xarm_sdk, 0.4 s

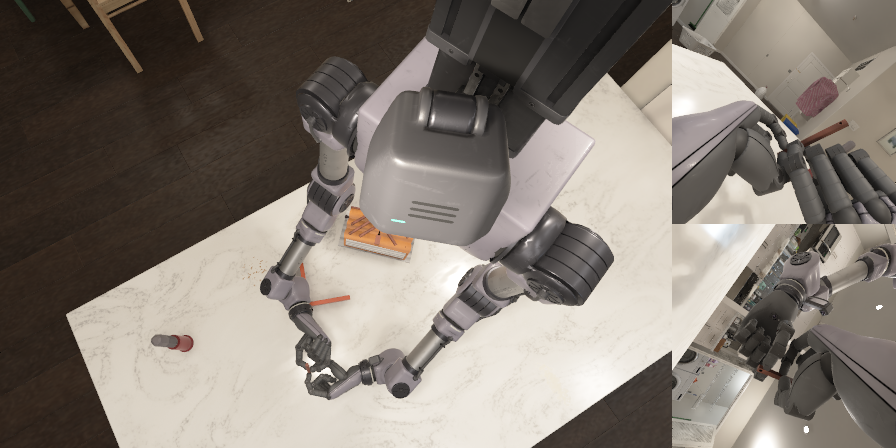R 429 9 164, 91 39 17, -42 87 25, 0, tips 16 38 108, 21 53 109, 5 45 63, -12 43 56, -28 40 51. L 430 6 131, 24 -96 -12, -97 -24 -3, 0, tips 15 -39 108, 22 -56 109, 5 -44 63, -12 -42 56, -28 -39 51. Base. Camera 362 50 1358, -22 -19 -96, -64 77 0
right.set_servo_cartesian([428.9, 8.6, 163.7, 56.2, 72.5, 80.8])
right.set_gripper_position(0)
right.move_thumb(16.0, 38.4, 107.7)
right.move_index(21.4, 53.3, 108.7)
right.move_middle(5.0, 44.7, 62.9)
right.move_ring(-11.8, 42.7, 55.6)
right.move_little(-27.8, 40.2, 50.5)
left.set_servo_cartesian([429.7, 5.6, 130.7, -164.9, -83.2, -91.1])
left.set_gripper_position(0)
left.move_thumb(15.4, -39.0, 107.8)
left.move_index(21.7, -56.1, 109.0)
left.move_middle(5.0, -44.4, 63.1)
left.move_ring(-11.7, -42.2, 56.0)
left.move_little(-27.6, -39.4, 51.2)
base.move(0.0, 0.0, 0.0)

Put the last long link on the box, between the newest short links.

right.set_servo_cartesian([429.1, 8.7, 163.9, 56.3, 72.5, 80.9])
right.move_thumb(16.0, 37.4, 107.7)
right.move_index(21.4, 54.3, 108.7)
right.move_middle(5.0, 44.5, 63.6)
right.move_ring(-11.7, 42.7, 55.5)
right.move_little(-27.5, 40.2, 50.5)
left.set_servo_cartesian([429.6, 5.4, 130.6, -164.7, -83.1, -91.3])
left.move_thumb(16.5, -45.8, 104.6)
left.move_index(20.8, -49.5, 105.4)
left.move_middle(5.0, -44.5, 63.0)
left.move_ring(-11.6, -42.2, 55.9)
left.move_little(-27.3, -39.5, 51.1)
base.move(-0.3, -0.1, 0.0)
